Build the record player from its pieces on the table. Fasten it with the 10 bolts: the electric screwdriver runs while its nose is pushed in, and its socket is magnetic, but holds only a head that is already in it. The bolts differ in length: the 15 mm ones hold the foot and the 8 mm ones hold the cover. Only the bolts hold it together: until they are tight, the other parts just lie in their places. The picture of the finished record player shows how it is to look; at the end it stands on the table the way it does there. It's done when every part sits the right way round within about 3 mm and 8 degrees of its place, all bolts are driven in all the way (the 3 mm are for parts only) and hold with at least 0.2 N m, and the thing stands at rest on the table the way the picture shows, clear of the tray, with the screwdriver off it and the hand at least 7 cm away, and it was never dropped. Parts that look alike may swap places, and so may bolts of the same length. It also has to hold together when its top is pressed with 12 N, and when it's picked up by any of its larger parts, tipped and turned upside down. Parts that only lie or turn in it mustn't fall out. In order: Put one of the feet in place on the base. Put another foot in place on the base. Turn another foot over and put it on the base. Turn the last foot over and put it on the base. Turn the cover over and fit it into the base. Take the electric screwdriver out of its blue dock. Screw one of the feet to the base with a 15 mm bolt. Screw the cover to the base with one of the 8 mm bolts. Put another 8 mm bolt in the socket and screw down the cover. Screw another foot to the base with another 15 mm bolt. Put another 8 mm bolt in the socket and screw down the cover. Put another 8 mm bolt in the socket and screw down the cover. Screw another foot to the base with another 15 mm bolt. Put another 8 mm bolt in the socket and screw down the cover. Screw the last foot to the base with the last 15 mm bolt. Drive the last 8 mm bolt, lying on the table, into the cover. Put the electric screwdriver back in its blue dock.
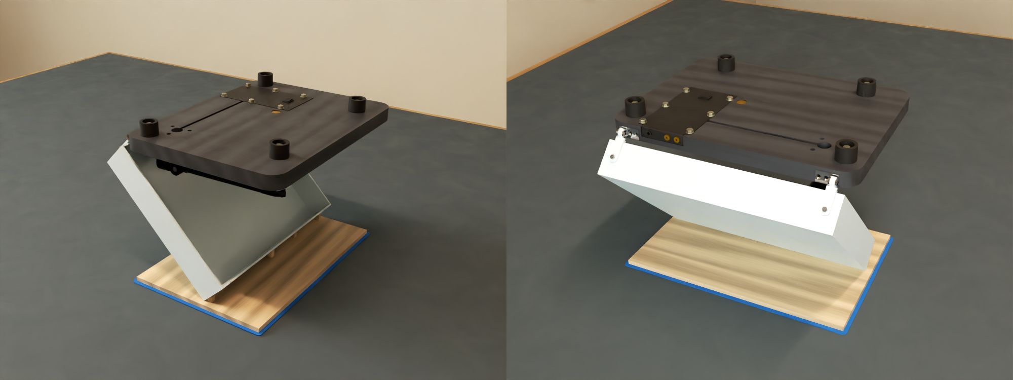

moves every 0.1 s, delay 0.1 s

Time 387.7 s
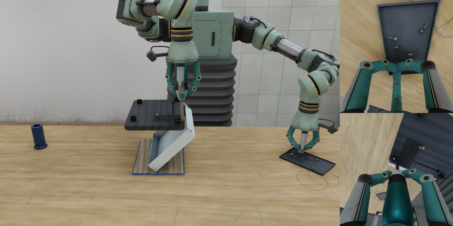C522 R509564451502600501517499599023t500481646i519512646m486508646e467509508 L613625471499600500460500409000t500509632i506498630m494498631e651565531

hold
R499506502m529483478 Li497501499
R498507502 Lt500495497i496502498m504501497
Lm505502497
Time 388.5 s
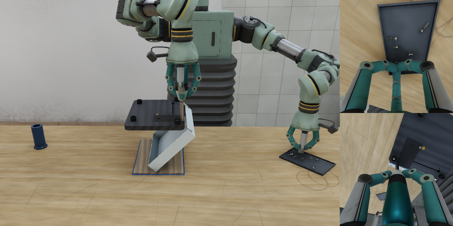C522 R509564451502600500517499599022t500481646i519511646m486508646e467510508 L613625471499600500460500409000t500509633i506497631m494497632e651565531

R499510501 Lt500493495i494504496
Lm507503495
Ri468481476m530483475
R498510501
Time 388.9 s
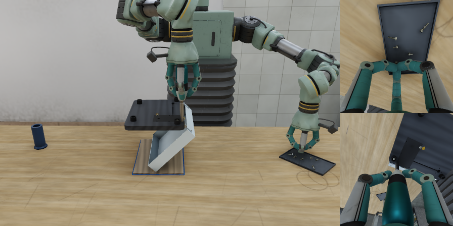C522 R509565451502600500517500599022t500481646i519512646m486508646e467510508 L613625471499600500460500409000t500509633i506497631m494497632e651565531

hold
R498511501
Rm527480476
hold
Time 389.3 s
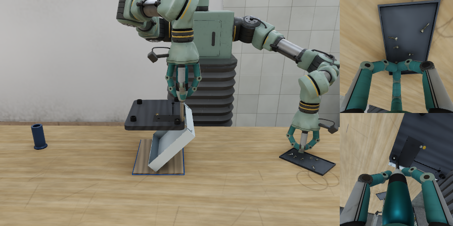C522 R510565451502600500516500599023t500481646i521510646m488509646e467510508 L613625471499600500460500409000t500509633i506497631m494497632e651565531

hold
hold
hold
hold
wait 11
